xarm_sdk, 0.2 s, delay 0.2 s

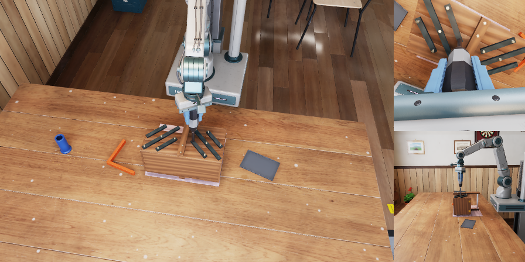R 496 83 1081, 0 -1 -100, 55 -84 1, 34. Base. Camera 1179 246 1937, -59 -13 -80, -22 98 0
arm.set_servo_cartesian([496.3, 82.8, 1080.9, 179.5, 0.1, 33.1])
arm.set_gripper_position(264)
base.move(0.0, 0.0, 0.0)

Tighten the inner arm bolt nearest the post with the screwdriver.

arm.set_servo_cartesian([496.4, 82.8, 1077.3, 179.6, 0.1, 33.1])
arm.set_gripper_position(187)
